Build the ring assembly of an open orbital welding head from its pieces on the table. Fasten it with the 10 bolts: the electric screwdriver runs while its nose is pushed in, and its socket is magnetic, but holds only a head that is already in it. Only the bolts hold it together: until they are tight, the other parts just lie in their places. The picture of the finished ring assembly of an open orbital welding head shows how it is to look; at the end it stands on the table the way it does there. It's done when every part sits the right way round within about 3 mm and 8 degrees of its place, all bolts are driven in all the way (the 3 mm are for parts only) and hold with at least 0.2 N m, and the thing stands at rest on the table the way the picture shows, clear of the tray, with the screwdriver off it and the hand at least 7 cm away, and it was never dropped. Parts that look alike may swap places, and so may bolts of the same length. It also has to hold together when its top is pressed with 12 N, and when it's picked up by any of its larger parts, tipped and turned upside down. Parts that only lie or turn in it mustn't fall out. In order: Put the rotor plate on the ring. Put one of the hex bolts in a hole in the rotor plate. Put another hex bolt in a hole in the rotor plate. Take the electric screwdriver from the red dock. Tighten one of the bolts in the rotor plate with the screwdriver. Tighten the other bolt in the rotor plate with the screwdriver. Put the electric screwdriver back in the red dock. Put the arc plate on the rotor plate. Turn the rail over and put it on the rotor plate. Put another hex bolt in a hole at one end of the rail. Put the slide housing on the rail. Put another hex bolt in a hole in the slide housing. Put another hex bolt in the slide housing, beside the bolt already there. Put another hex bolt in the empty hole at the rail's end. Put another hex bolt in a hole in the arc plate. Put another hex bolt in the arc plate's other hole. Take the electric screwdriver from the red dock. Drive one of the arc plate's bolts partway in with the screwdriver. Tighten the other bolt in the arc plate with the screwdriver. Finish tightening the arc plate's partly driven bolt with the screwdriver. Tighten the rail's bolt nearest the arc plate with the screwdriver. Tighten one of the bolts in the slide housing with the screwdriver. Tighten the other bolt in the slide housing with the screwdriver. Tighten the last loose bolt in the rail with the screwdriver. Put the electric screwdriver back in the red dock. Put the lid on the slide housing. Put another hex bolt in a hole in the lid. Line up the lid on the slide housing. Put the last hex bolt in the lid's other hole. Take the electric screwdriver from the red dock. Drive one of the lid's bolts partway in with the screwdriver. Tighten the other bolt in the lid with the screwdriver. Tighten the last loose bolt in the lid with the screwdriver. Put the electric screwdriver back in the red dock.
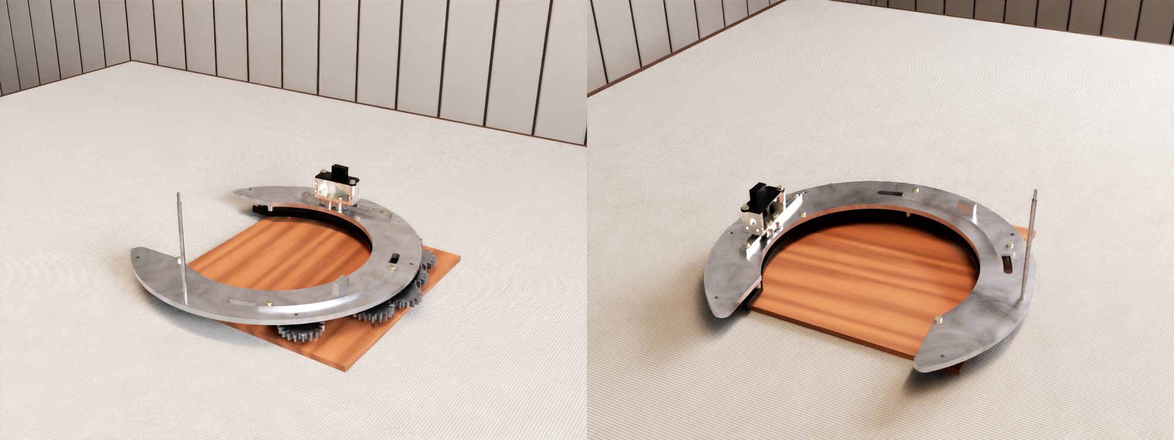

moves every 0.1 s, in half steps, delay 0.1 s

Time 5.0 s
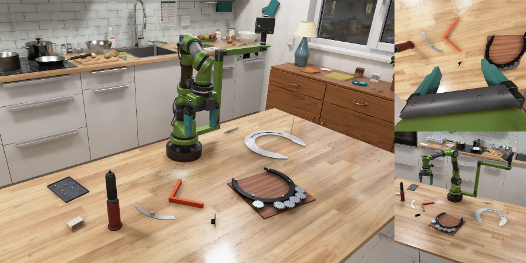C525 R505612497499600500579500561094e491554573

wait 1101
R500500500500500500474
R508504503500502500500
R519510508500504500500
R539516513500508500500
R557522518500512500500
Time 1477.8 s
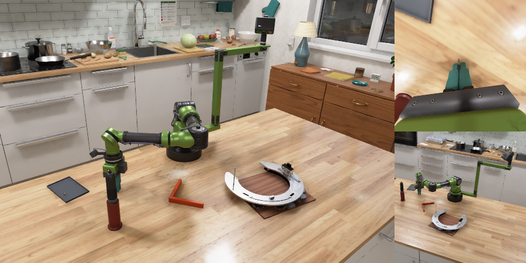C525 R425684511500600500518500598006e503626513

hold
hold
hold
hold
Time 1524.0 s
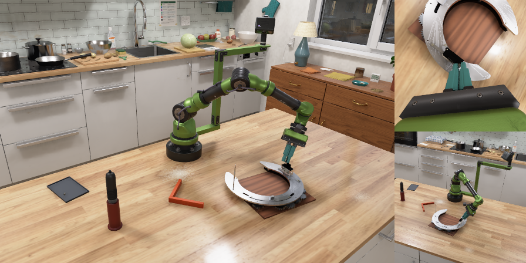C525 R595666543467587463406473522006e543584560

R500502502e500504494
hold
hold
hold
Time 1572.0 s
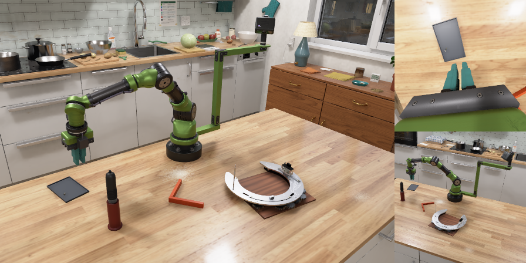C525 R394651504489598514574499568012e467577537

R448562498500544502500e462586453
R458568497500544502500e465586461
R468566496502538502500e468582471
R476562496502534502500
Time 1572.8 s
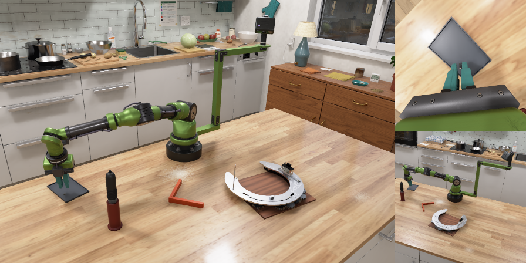C525 R379676503496598521598500522012e452609524

R498514500
hold
hold
hold
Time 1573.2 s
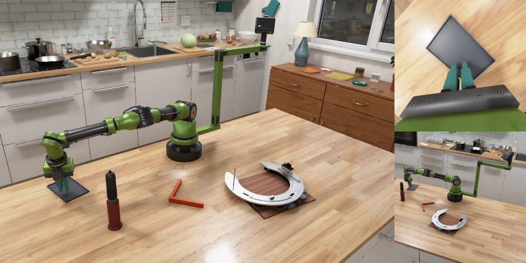C525 R379678503496598520598500521012e451613523

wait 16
R498504500
R498508502500502500500
R500514502
R500516502
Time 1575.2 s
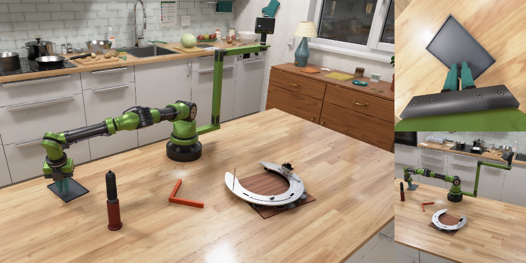C525 R378680503496598520598500520012e451613523

R500514500
R500512500
R500508498
R500506498
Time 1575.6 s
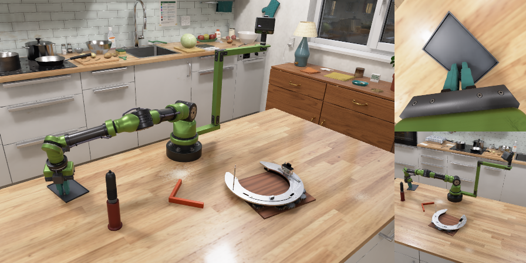C525 R378683504496598520598500520012e451614523

hold
R500502500500500500488
hold
hold
hold
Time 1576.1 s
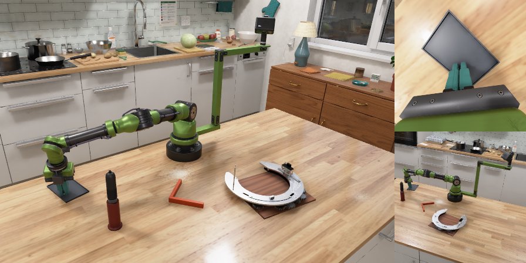C525 R378683503496598520598500520006e451615523

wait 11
R502500502
R502490502
R504476500500498500500
R520460500500492500500
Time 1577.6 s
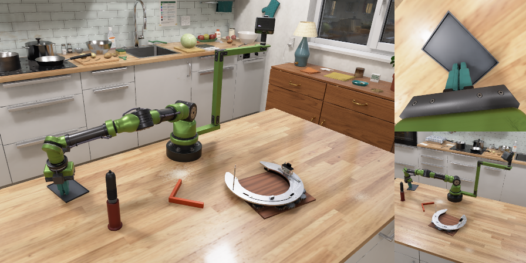C525 R379682504496598520598500520006e451614523

R542452501500484500500
R564456505502476500500
R577468510502470500500e593444489
R583482510502466500500
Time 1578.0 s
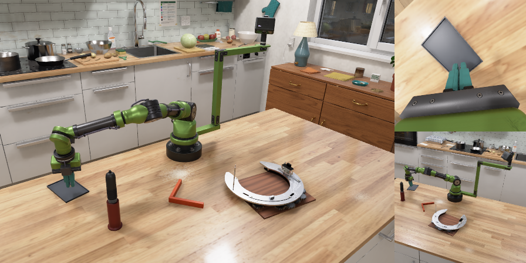C525 R387673504493598520595500531006e462603521

R587492511502464500500
R590498509500466500500
R592500507500466498500e585456519
R592498503502466498500
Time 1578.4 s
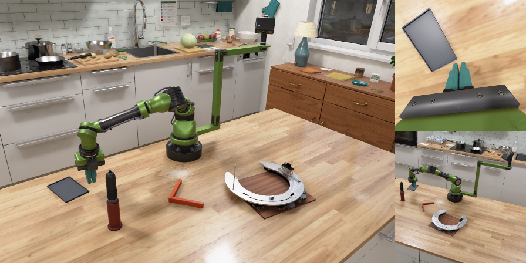C525 R406670506488598517584501555006e483591522

R590500501502466500500
R588506503500468500500
R582512504500470498500e562474531
R568522507500474498500
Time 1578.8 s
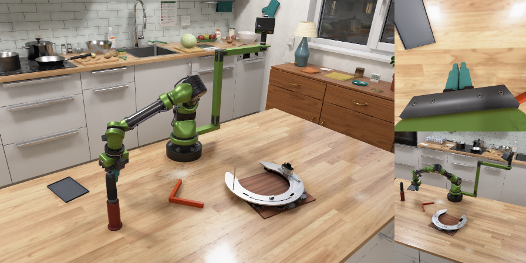C525 R426671506484598514567501575006e500583529

R553530512500476500500
R543534513500480500500
R533534511502486500500
R521532508500492500500
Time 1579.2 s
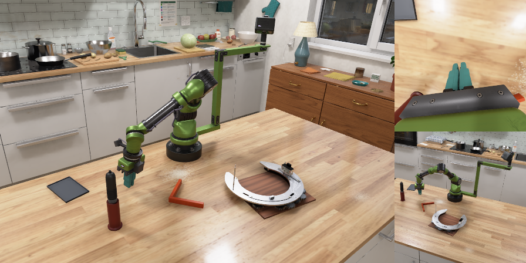C525 R439677509482598510551500586006e508580533

R512528505500496500500
R504520502500498500500
R500512502
hold
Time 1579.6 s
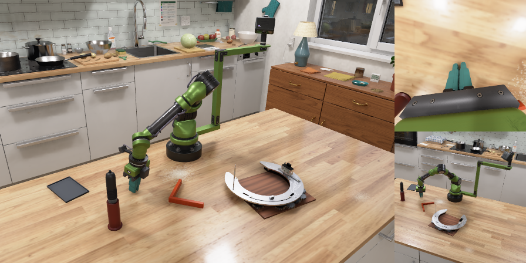C525 R442683510481598510548500588006e509581532

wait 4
R500500500500500500514
R500500500500500500507
hold
hold
hold
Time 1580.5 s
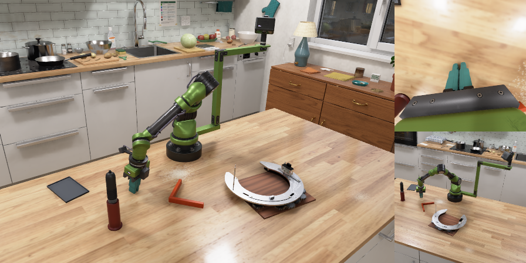C525 R442683510481598510548500588010e509581532

hold
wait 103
R500490500
R500476500500502500500
R502466498496514496500e505490510
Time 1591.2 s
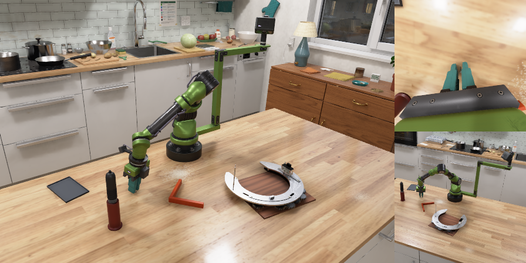C525 R442682510481598510548500588013e509581533

R502460498495532492503
R502462500493542487500
R500468500489548487500
R500476500487552487500
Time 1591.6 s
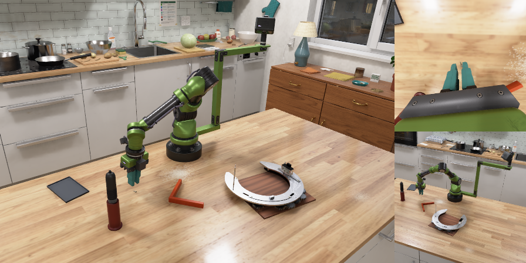C525 R443674510491599508568500573016e508578535

R502480500487552489496e494494504
R502486500485552491500
R502490498485552491500
R500492498485552493506e506500502
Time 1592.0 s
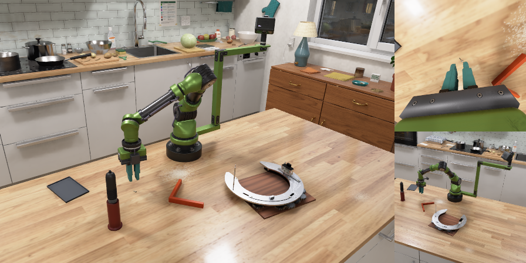C525 R443670510500600498592501540012e506576536

R500496500482552497500
R502498500482550499500
R502498498482550499500e524506504
R502498498482552501500
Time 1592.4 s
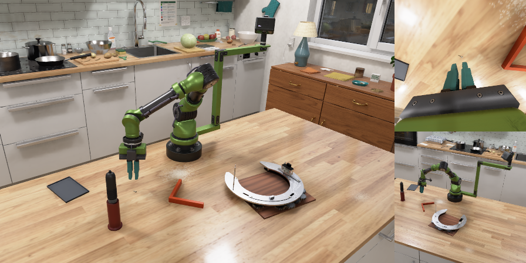C525 R443669509499599485600501501012e509576538

R500500498482552503500
R502500498482550505500
R502500498483550507500e556532500
R502500500485552507500
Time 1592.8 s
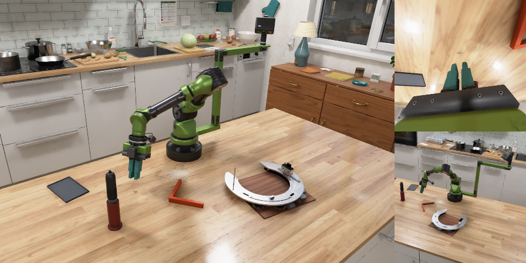C525 R444668509488596473592501462012e517579539

R502500500485552509500
R502500498485550511500
R502500498487550513500e574576508
R502500500487552513500
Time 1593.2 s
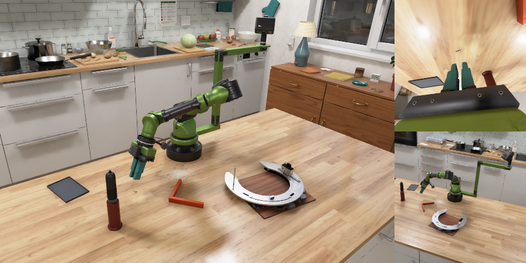C525 R444668509469591471570501429012e532590539

R502502500489552515500
R502502500491552515500
R502502498493552515500
R500504498495552518500e533604511
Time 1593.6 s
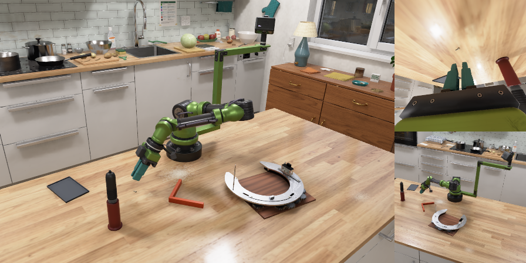C525 R444668509449583480537501407012e546609542

R500506500495552518500
R500510500497552518500
R502512498499552518500e492586493
R502514498501552516500
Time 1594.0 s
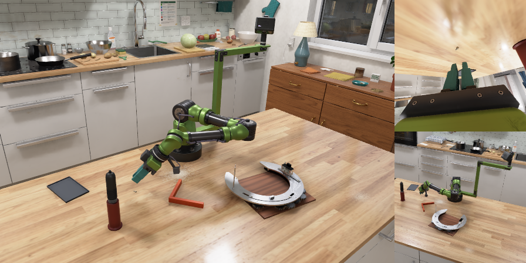C525 R445670508433575502498501400012e551631544

R502516498503550516500
R502516500503546514500
R502516502503540512500
R500518502503532510500
